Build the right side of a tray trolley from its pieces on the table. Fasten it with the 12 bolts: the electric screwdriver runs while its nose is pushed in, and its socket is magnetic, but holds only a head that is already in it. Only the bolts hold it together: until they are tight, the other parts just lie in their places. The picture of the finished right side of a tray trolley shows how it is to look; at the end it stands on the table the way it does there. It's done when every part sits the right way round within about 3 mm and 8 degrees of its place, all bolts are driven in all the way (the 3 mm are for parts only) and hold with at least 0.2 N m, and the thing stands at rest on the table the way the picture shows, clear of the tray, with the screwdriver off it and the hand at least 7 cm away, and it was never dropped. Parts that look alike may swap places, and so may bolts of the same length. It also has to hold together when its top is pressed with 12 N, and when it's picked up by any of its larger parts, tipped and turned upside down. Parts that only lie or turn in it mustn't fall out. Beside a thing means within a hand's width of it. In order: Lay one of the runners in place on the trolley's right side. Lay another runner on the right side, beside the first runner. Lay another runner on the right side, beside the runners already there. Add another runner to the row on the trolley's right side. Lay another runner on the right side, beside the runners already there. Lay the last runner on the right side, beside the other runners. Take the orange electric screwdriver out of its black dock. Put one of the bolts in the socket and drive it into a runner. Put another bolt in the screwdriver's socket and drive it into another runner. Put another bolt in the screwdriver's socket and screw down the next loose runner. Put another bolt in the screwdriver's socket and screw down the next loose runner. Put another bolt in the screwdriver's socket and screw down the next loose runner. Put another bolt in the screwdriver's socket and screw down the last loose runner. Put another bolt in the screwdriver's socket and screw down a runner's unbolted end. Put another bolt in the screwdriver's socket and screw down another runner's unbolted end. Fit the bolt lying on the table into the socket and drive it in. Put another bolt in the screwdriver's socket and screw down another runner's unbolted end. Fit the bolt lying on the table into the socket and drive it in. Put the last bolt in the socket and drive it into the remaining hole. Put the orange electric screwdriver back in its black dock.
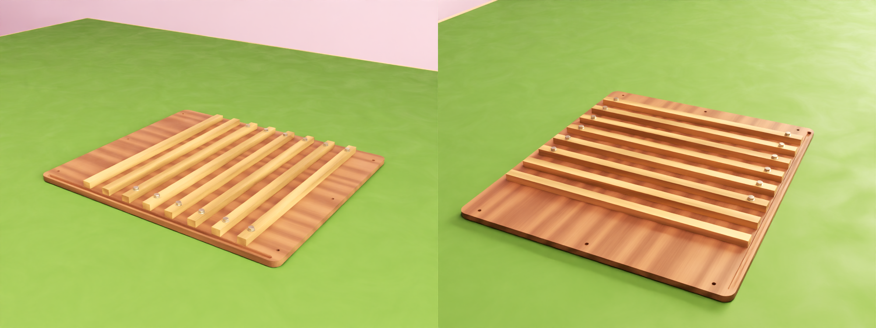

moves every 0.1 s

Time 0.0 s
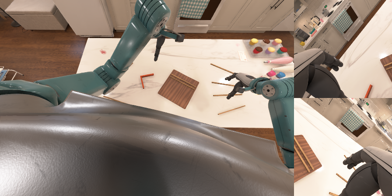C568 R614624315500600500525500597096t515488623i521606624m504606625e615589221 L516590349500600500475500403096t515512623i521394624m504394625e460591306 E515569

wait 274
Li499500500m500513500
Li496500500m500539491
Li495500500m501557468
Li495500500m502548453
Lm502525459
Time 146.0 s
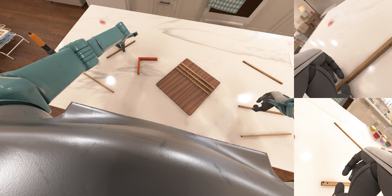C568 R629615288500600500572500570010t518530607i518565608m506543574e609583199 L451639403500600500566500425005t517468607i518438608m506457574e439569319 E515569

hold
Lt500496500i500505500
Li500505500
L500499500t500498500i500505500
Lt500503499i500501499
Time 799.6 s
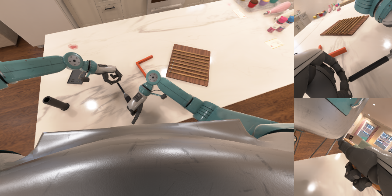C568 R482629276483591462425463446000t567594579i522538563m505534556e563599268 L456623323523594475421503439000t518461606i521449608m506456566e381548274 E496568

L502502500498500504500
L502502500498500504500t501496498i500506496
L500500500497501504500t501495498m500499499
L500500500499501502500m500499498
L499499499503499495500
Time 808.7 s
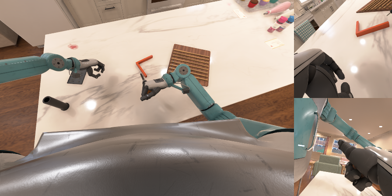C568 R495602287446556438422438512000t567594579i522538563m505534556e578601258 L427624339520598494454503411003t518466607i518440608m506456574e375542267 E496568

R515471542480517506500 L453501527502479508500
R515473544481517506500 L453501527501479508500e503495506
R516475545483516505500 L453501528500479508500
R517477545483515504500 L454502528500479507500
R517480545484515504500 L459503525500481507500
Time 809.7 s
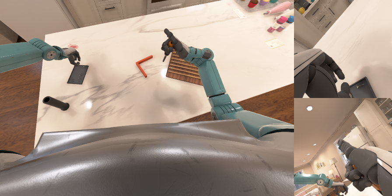C568 R513578336409506459461459582000t567594579i522537563m505534556e580597267 L389626362500600500511500401003t518466607i518440608m506456574e380543275 E496568

R524492547486513503500
R526493547487513503500
R526494547487513502500
R526496546487512502500
R523499540489510502500
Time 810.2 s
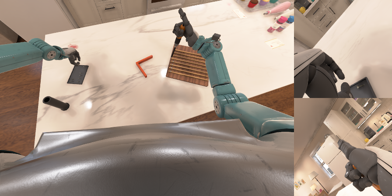C568 R527574362402491481483481597000t567594579i522537563m505534556e581590277 L389626362500600500511500401003t518466607i518440608m506456574e381543275 E496568

R518503532491509502500e504489514
R511506521494506501500
R506508512497504499500
R502506505499502499500
R501504501
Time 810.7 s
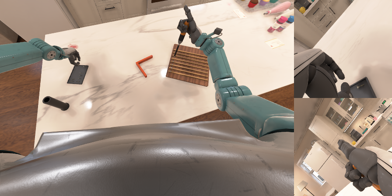C568 R533577373401487492493491599000t567594579i522537563m505534556e581587282 L389626362500600500511500401003t518466607i518440608m506456574e380543275 E496568

R500502500
hold
R499500500500500499500
hold
hold
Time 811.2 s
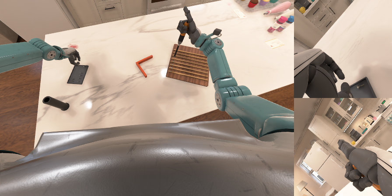C568 R533577373401487492493491599000t567594579i522537563m505534556e581587282 L389626362500600500511500401003t518466607i518440608m506456574e380543275 E496568

hold
hold
hold
hold
hold
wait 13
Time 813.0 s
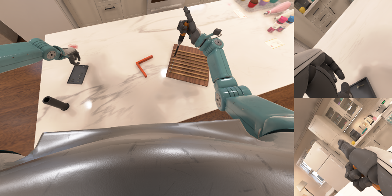C568 R533577373401487492493491599000t567594579i522537563m505534556e581587282 L389626362500600500511500401003t518466607i518440608m506456574e380543275 E496568

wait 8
R500500500
R501502499
R501503499
hold
R500501500
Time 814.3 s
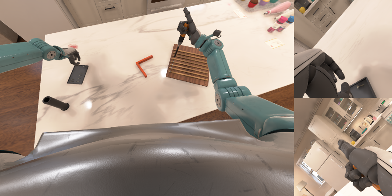C568 R534578373401487492493491599000t567594579i522537563m505534556e581587281 L389626362500600500511500401003t518466607i518440608m506456574e380543275 E496568

R500502500
R500502500
R500502499
R500502499500500499500
hold
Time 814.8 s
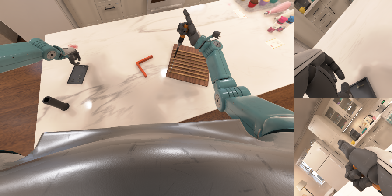C568 R534580373401488492493491599000t567594579i522537562m505534556e581587281 L389626362500600500511500401003t518466607i518440608m506456574e381543275 E496568

R500501500
hold
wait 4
R500500500
R500502500
R500503500
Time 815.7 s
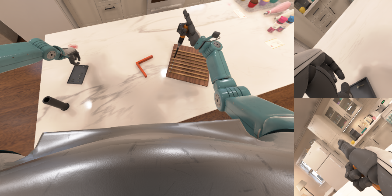C568 R534580373401488492493491599000t567594579i522537562m505534556e580587281 L389626362500600500511500401003t518466607i518440608m506456574e380543275 E496568

R500502500
R500502500
R500502500
R500503500
R500504500
hold
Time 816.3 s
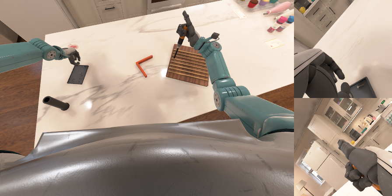C568 R534581373401488492493491599000t567594579i522537563m505534556e580587282 L389626362500600500511500401003t518466607i518440608m506456574e381543275 E496568

R500504500
L500500500
hold
R500504500
hold
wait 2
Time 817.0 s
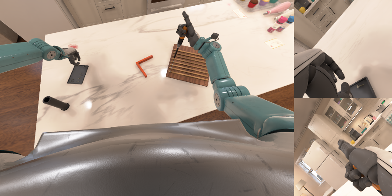C568 R534582373401489492493490599000t567594579i522537563m505534556e580587282 L389626362500600500511500401003t518466607i518440608m506456574e380543275 E496568

hold
hold
hold
R501504500
hold
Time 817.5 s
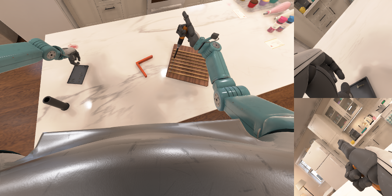C568 R534582373401489492493490599000t567594579i522537563m505534556e580587282 L389626362500600500511500401003t518466607i518440608m506456574e381543275 E496568

hold
R500504500
hold
hold
R501505500
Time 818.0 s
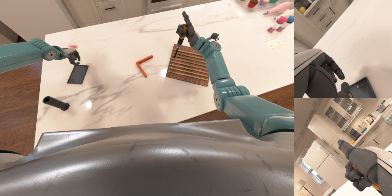C568 R534582373401489492493490599000t567594579i522537562m505534556e580587282 L389626362500600500511500401003t518466607i518440608m506456574e380543275 E496568

hold
R500504500
hold
hold
hold
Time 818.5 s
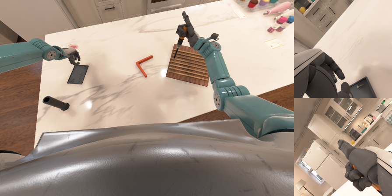C568 R533582373401489492493490599000t567594579i522537562m505534556e580587282 L389626362500600500511500401003t518466607i518440608m506456574e381543275 E496568

R501505500
hold
hold
hold
hold
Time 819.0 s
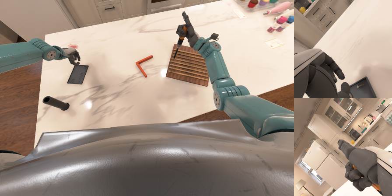C568 R534582373401489492493490599000t567594579i522537562m505534556e580587282 L389626362500600500511500401003t518466607i518440608m506456574e381543275 E496568

hold
R501505500
hold
hold
hold
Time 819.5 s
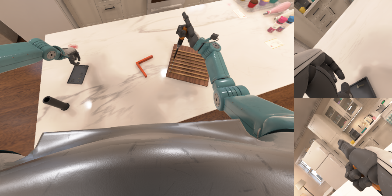C568 R534583373401489492493490599000t567594579i522537562m505534556e580587282 L389626362500600500511500401003t518466607i518440608m506456574e381543275 E496568

hold
R500505500
hold
hold
hold
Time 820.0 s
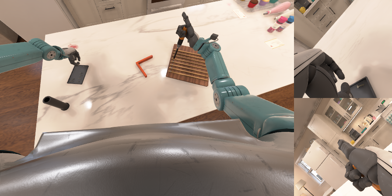C568 R534583373401489492493490599000t567594579i522537562m505534556e580587282 L389626362500600500511500401003t518466607i518440608m506456574e381543275 E496568

hold
hold
hold
hold
hold
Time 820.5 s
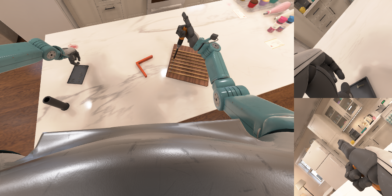C568 R534583373401489492493491599000t567594579i522537562m505534556e580587282 L389625362500600500511500401003t518466607i518440608m506456574e381543275 E496568

Re459509503
hold
hold
hold
hold
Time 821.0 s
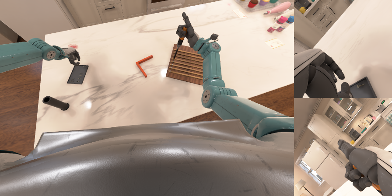C568 R534583373401489492493490599000t567594579i522538562m505534556e569589283 L389625362500600500511500401003t518466607i518440608m506456574e380543275 E496568

hold
R500504500
hold
R501504500
hold
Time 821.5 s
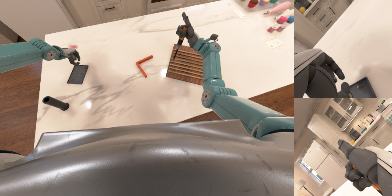C568 R534583373401489492493490599000t567594579i522538562m505534556e569589283 L389625362500600500511500401003t518466607i518440608m506456574e380543275 E496568

R500504500
hold
R501505500
hold
hold
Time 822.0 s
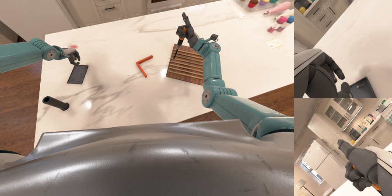C568 R534583373401489492493490599000t568594579i522537562m505534556e570589283 L389625362500600500511500401003t518466607i518440608m506456574e380543275 E496568

R500504500
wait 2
Re494500501 Le501496502
hold
R499503499
R499501497500500500500
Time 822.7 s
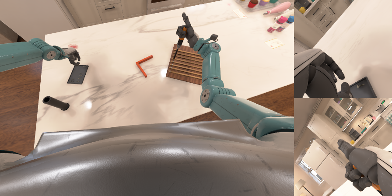C568 R534583373401489492493490599000t568594579i522537562m505534556e568589283 L389625362500600500511500401003t518466607i518440608m506456574e381542276 E496568

R496503491505500498500
R493505484509500497500
R491508479512500495500e498514482
R489510476514500494500e502514480
R489512476514499494500e504512480
